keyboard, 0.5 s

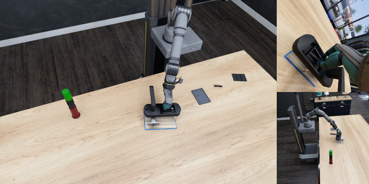R 146 943 639, -27 96 -2, 7 0 -100, 0, tips 13 31 105, 13 50 106, 6 37 56. Base. Camera 1789, 0 79 62, 100 0 0

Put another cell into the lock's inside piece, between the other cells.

> d2 f2 thumb 1 0 0
